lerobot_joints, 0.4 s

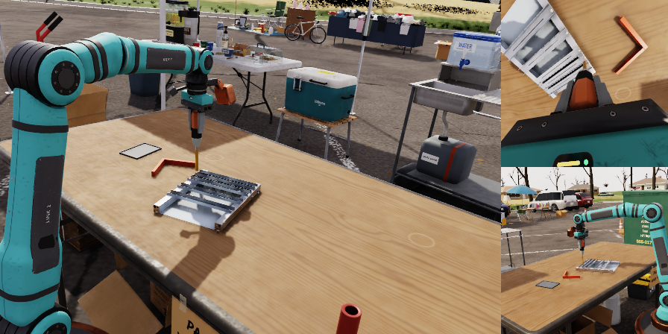R joints -15 7 91 0 82 17, 711 170 206, 1 -2 -100, 4 100 -2, 34. Base. Camera -182 -840 659, 70 59 -40, 67 -74 8
{"j1.pos": -14.8, "j2.pos": 6.9, "j3.pos": 91.1, "j4.pos": -0.1, "j5.pos": 81.6, "j6.pos": 17.4, "grip.pos": 31, "forward.pos": 0.0, "left.pos": 0.0, "turn_left.pos": 0.0}

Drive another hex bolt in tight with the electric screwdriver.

{"j1.pos": -14.8, "j2.pos": 6.9, "j3.pos": 90.9, "j4.pos": -0.1, "j5.pos": 81.8, "j6.pos": 17.4, "grip.pos": 21, "forward.pos": 0.0, "left.pos": -0.2, "turn_left.pos": 0.0}
